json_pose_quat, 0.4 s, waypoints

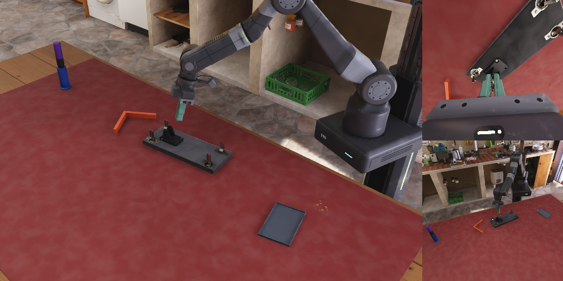R 615 -345 106, 26 -1 -97, 27 96 7, 6. Base. Camera 1177 883 971, -40 -71 -59, -87 49 0
{"arm": {"position": [0.615, -0.345, 0.106], "rotation": [0.130, 0.139, 0.982, 0.015], "gripper": 0.006}, "base": [0.000, 0.000, 0.000]}

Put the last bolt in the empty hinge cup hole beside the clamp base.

{"arm": {"position": [0.623, -0.388, 0.082], "rotation": [0.171, 0.112, 0.979, -0.017], "gripper": 0.000}}
